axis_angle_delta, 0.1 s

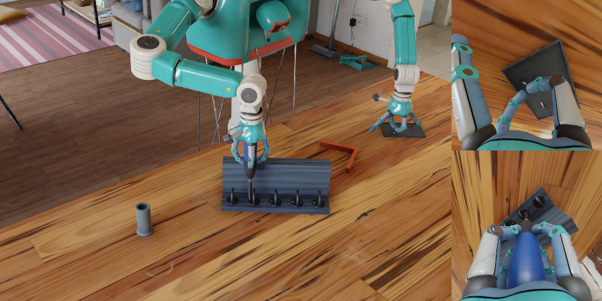R 432 -423 923, 0 1 -100, -75 66 0, 28, tips 0 -20 123, 20 0 122, 0 21 123, -22 0 122. L 500 252 778, 0 0 -100, -88 48 0, 4, tips 0 9 111, 96 0 109, 0 -9 111, -94 0 110. Base. Camera 1240 -1269 1702, -62 57 -54, 68 73 0

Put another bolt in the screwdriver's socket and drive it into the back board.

right position: -0.1 0.1 -0.3; rotation: -0.16 -0.98 0.13 0.1; gripper: 1.3; thumb: 0.0 3.2 -2.2; index: -4.1 0.2 -3.5; middle: 0.2 -4.3 -3.7; ring: 4.0 0.2 -3.2
left position: 0.0 0.0 0.0; gripper: 0.4; thumb: 0.0 0.0 0.0; index: 0.0 0.0 0.0; middle: 0.0 0.0 0.0; ring: -0.2 0.0 -0.2
base: 0.0 0.0 0.0
